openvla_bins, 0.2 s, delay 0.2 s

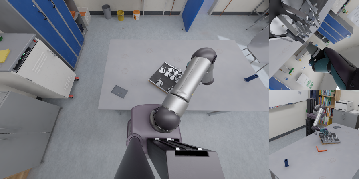R 526 -258 844, 29 -83 48, -95 -20 24, 0, tips 35 64 103, 20 37 69, 6 35 69, -9 32 64, -22 30 62. Base. Camera 845, 0 -41 -91

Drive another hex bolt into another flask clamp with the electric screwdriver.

125 118 106 127 129 128 0 128 128 128 128 128 128 128 128 128 128 128 128 128 128 129 128 128 128
